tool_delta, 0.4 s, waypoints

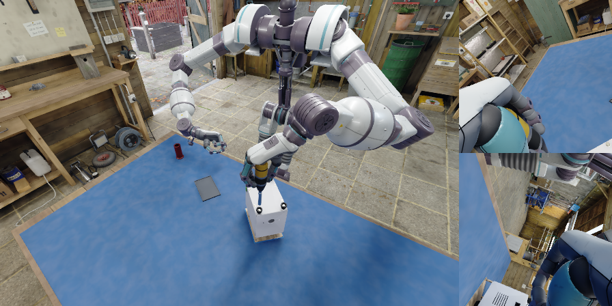R -90 693 848, 35 19 -92, 94 -5 35, 0, tips 25 50 133, 28 65 134, 9 55 81. L 71 490 462, -4 100 -2, 98 5 20, 25, tips 21 -34 153, 34 -75 154, 8 -83 154. Base. Camera 843, -3 64 77, 100 5 0

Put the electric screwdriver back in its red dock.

R501500500500500500501t500502499i500499500m500500500 L500499496500500500485t501471490i498507497m500521491 B500500500
